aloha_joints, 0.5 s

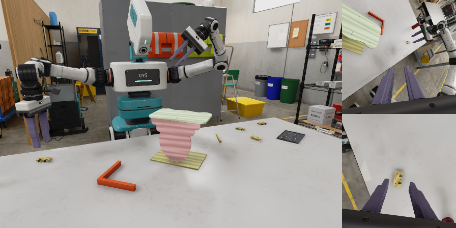R joints 122 63 -124 73 -75 89 -60, 489 -497 85, 0 2 -100, 91 -41 -1, 51. L joints 111 46 -68 90 -48 82 44, 436 75 372, 7 -75 -66, -30 -64 71, 26. Torso joints 206. Base. Camera 1385 -324 409, -89 36 -27, 37 93 0
[1.938, 0.798, -1.183, 1.573, -0.842, 1.437, 0.771, 0.20, 2.126, 1.094, -2.169, 1.269, -1.304, 1.557, -1.052, 0.39, 0.206, 0.000, 0.000, 0.000]

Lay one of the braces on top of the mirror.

[1.938, 0.798, -1.183, 1.572, -0.841, 1.437, 0.771, 0.20, 2.099, 1.106, -2.175, 1.284, -1.320, 1.517, -1.034, 0.39, 0.206, 0.000, 0.000, 0.000]
